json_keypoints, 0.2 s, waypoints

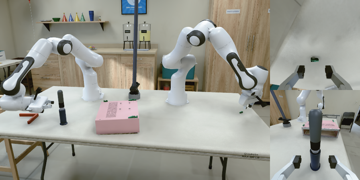R 578 -426 138, -33 94 -9, 94 33 0, 59. L 248 828 65, -15 -13 -98, 65 -76 0, 44. Camera 1748 316 617, -94 -17 -29, -17 99 -1
{"right": {"points": [617.1, -539.2, 148.2, 540.4, -439.3, 137.9, 615.1, -413.3, 137.9]}, "left": {"points": [266.0, 843.4, 182.7, 268.9, 803.5, 65.2, 227.4, 852.0, 65.0]}}

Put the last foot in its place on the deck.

{"right": {"points": [617.0, -539.2, 148.3, 540.3, -439.3, 138.0, 615.1, -413.3, 138.0]}, "left": {"points": [251.3, 832.4, 178.1, 260.1, 796.3, 59.5, 218.7, 845.7, 58.9]}}
